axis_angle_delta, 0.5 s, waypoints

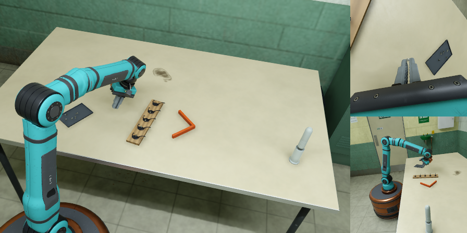R 628 131 80, -43 20 -88, -76 45 47, 6. Base. Camera -185 -755 1199, 59 39 -71, 59 -80 5

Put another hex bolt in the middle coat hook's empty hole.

position: 6.1 -9.0 -0.3; rotation: -0.69 -0.05 -0.72 39.4; gripper: 0.4
